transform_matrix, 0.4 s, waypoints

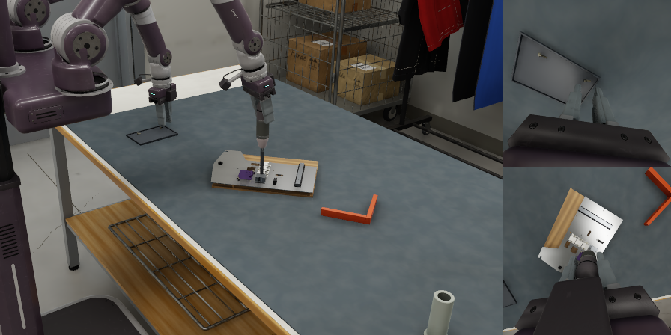R 548 -242 211, 26 -4 -96, -10 -99 1, 36. L 503 255 36, 1 -5 -100, 92 39 -1, 24. Base. Camera -430 -1482 845, 54 71 -45, 80 -59 2
right matrix: 0.960 -0.104 0.260 0.548 -0.097 -0.995 -0.038 -0.242 0.263 0.011 -0.965 0.211; gripper: 0.036
left matrix: -0.392 0.920 0.013 0.503 0.918 0.392 -0.051 0.255 -0.052 -0.008 -0.999 0.036; gripper: 0.024
base: 0.000 0.000 0.000

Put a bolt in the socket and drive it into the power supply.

right matrix: 0.961 -0.104 0.257 0.549 -0.098 -0.995 -0.036 -0.242 0.259 0.009 -0.966 0.211; gripper: 0.026
left matrix: -0.392 0.920 0.013 0.503 0.918 0.392 -0.051 0.255 -0.051 -0.008 -0.999 0.036
